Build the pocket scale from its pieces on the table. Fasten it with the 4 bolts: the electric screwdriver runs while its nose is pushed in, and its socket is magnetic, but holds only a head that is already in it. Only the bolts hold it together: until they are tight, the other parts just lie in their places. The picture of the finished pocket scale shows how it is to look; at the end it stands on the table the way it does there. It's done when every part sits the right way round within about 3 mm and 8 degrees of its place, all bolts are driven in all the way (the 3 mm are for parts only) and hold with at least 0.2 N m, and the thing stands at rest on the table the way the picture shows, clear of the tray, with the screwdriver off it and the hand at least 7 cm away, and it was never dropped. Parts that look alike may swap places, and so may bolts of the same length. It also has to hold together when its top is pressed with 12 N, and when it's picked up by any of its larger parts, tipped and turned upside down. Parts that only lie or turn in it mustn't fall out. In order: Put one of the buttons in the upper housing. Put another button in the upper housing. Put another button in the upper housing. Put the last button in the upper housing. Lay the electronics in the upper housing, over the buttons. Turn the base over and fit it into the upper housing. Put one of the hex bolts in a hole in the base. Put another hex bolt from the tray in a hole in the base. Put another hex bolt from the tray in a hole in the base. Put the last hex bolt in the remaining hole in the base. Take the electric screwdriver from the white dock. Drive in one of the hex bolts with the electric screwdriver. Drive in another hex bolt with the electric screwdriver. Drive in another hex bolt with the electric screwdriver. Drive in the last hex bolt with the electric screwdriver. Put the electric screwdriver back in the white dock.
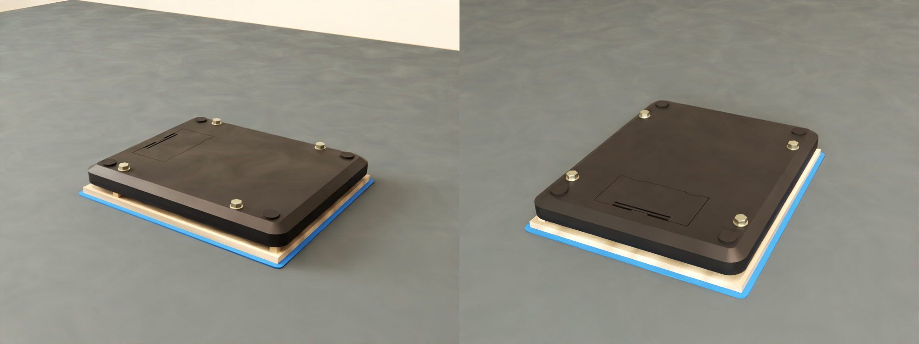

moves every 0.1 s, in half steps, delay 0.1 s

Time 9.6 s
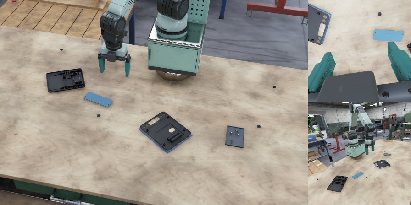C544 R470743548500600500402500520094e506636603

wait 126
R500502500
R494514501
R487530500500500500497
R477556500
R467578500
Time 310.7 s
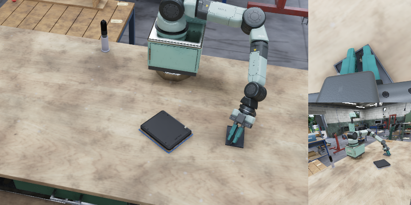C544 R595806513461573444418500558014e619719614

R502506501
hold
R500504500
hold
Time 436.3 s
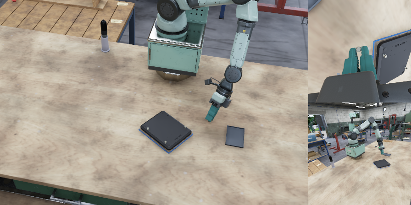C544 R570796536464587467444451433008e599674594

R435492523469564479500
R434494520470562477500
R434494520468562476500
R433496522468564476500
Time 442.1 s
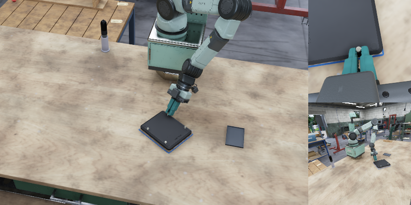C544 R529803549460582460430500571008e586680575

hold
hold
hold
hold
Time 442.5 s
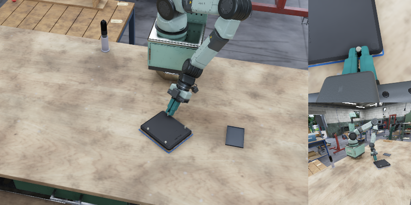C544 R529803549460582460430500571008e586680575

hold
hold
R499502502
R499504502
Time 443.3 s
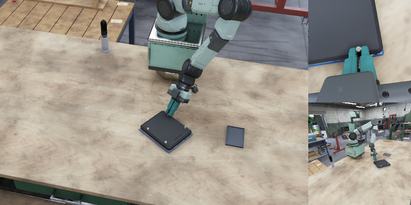C544 R529804549460582460430500571008e586681575

R499500502
hold
R500500500
hold
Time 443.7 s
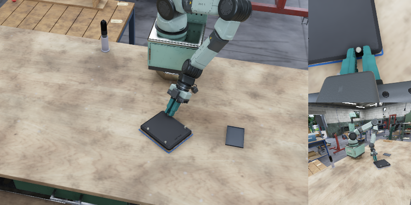C544 R528804550460582460430500571014e586681575

hold
hold
hold
Re483492490
hold
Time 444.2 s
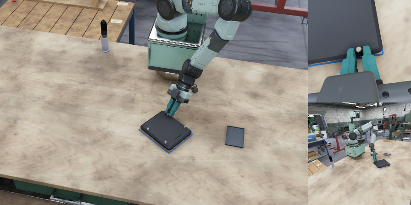C544 R529804550460582460430500571014e586681575

hold
hold
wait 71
R500498500
R500486500
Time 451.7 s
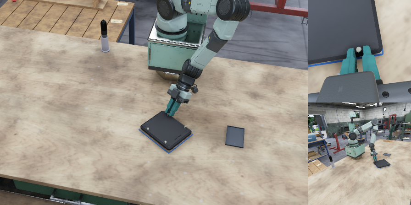C544 R529804550460582460430500571014e584680574

R496472499500500500534
R481462498501500498500
R458460499502502497500
R429470501502502497500
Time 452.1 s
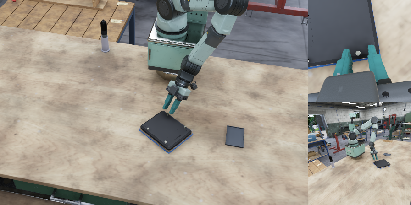C544 R526798549460583460430501571037e581675575

R408480503502502494500
R399486504502504494500
R399484501502504494500
R396484501504502495500
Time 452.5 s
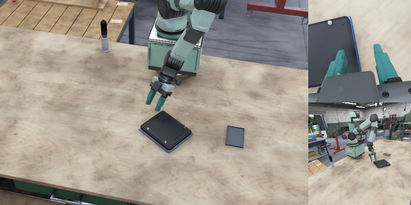C544 R507794550463585463432502573048e560668567

R396482501505502494500
R396482501505504494500e386474504
R397482500502504494500
R397484500502504494500
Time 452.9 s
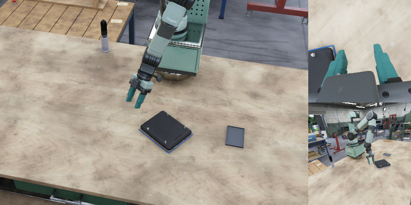C544 R484790550466587466433503574048e534662566

R400482499504504495500
R396482501505504494500
R399482501503502492500
R399482504502502494500
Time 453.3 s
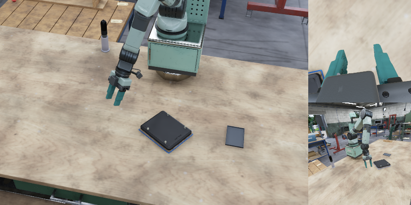C544 R462786550469590469435504576048e511657572

R397480507504504495500
R402480513505504494500
R401478521505504494500
R405478529503504492500
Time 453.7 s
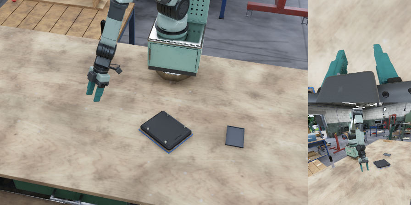C544 R441782552472592472437504578048e489654586

R405478536504506491500
R413476549504506491500
R422474564506506492500
R436472577506506492500
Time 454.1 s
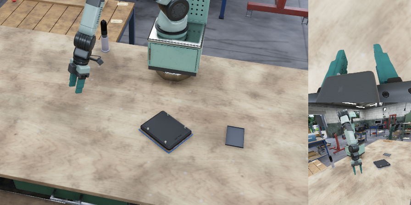C544 R422777561476594477440505580048e468656610

R449472587506506489500
R464476593506506489500e483498592
R479478597506506492500
R495478602506504492500
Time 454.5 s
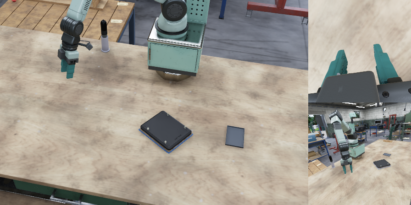C544 R412772577481597482444505583048e461657630

R508476602506504492500
R518478602505506494500e525474567
R521478601505504494500
R526482598505504494500
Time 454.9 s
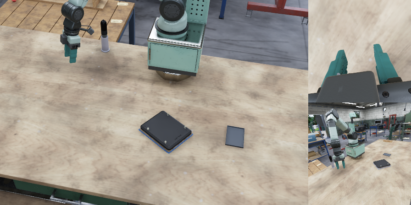C544 R414766602486598487448504585048e465652645

R530486596505504494500
R535486597505504494500
R537486593505504494500
R536484595506504495500e544478548
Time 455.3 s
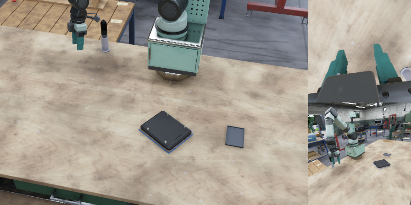C544 R420763622490599490450503587048e473646657

R534482594505504496500
R536482598504504495500
R538484602505502494500
R538486599505502494500
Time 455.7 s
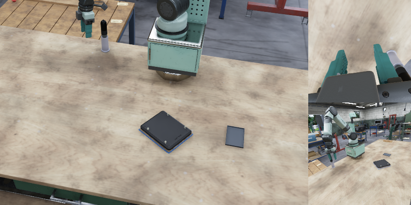C544 R428759643493600494453502588048e483642667

R541486601505504494500
R541484601505504494500e549488532
R539482600506504495500
R536484595505504496500
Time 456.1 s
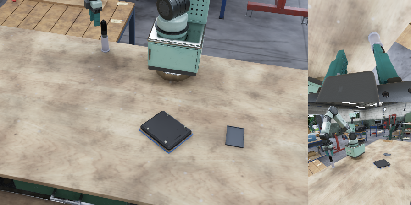C544 R435756662497600497454501589048e493639674

R530488583504504495500
R520500556
R512506534e505506516
R505506514503500500500
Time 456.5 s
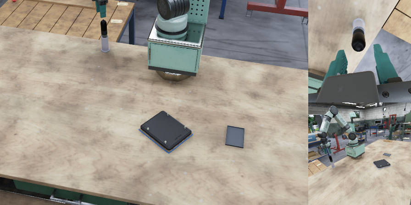C544 R442755680499600500457500590048e500638678

hold
hold
hold
hold
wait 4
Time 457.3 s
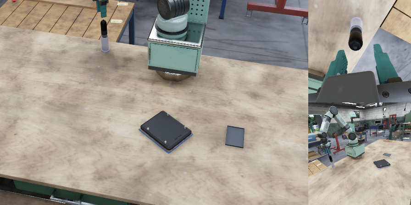C544 R442755681499600501457499590048e500638679

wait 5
R501506498
R504516495
R506534492
R509554492
R509568494
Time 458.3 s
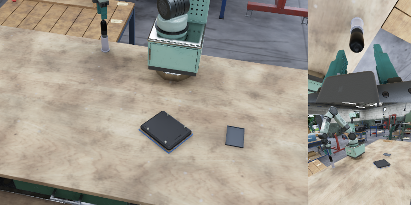C544 R443759680499600501457499590048e498639679

R505574496
R501568498
R501558498
R500542500
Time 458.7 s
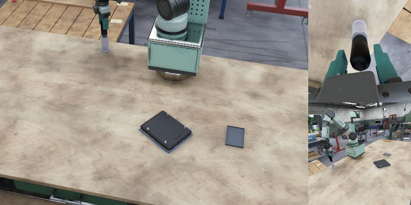C544 R444774679500600500457499590048e488646682

R500530500
R500518500500500500460
R500508500500500500460
R500502500500500500460
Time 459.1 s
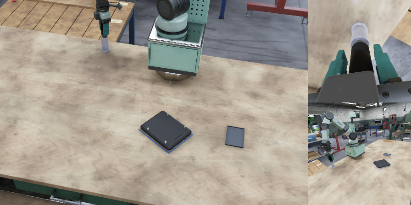C544 R444781679500600500457499590048e483650682

R500500500500500500467
hold
hold
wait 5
Re479490454
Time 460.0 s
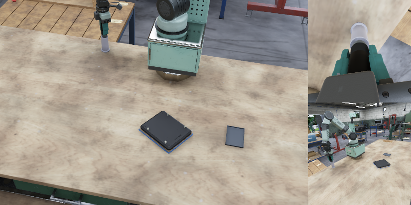C544 R444781679499600501457499590033e482650682

hold
hold
hold
hold
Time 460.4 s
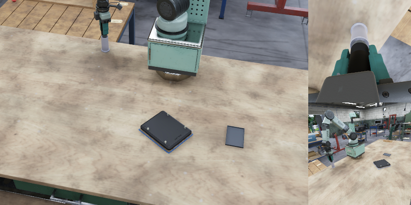C544 R444781679499600501457499590033e480649677

R500490500
R500476500
R500450500
R500430500
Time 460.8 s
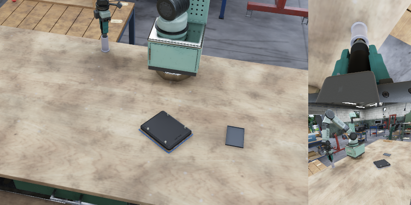C544 R444778679500600500457499590033e481647676

R499414502
R498412499
R501420486
R504436465
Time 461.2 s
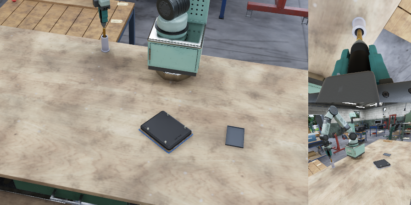C544 R444760679499600501457499590033e493638673

R506462436
R508488410
R508502400
R509506399
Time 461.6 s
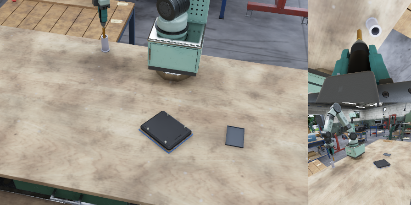C544 R446754664500600501457499590033e499633663

R510504397
R510504397
R509504399
R510506397
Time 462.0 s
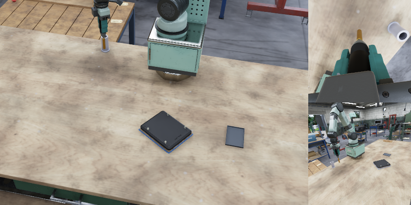C544 R448755642500600501457499590033e497631654

R511504396
R516504396
R520504397
R523506397
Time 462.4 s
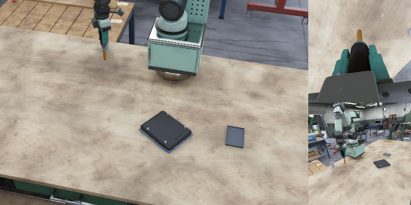C544 R450756622499600501457499590033e494632644

R525506401
R529504402
R534504405
R538504403
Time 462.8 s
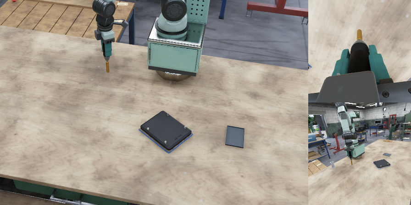C544 R457758598500600500457499590033e491633633

R541504403
R545504408
R547506408
R550504410
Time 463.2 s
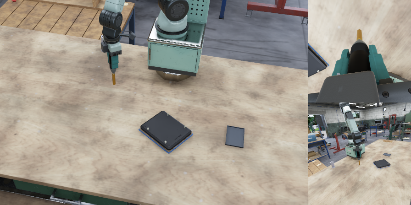C544 R466759578500600500457500590033e491635622

R555504411
R557504415
R560504415
R561504413
